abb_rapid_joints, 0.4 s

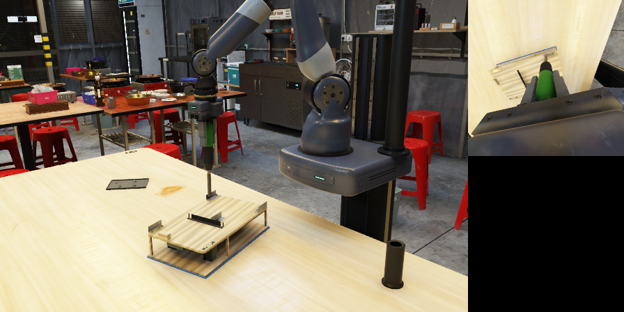R joints 34 24 109 1 48 36, 349 -192 1015, 1 0 -100, -94 -34 -1, 30. Torso joints 588. Base. Camera 1016 822 1332, -57 -77 -29, -79 61 -3
MoveAbsJ [33.7,24.0,108.6,0.6,47.8,36.4], vmax, fine, tool0;
g_MoveTo 30.3;
Set_torso [588.4];
Set_base [0.0,0.0,0.0];

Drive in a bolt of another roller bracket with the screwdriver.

MoveAbsJ [34.0,23.5,109.0,0.7,47.9,36.0], vmax, fine, tool0;
g_MoveTo 0.0;
Set_base [0.0,0.1,0.0];
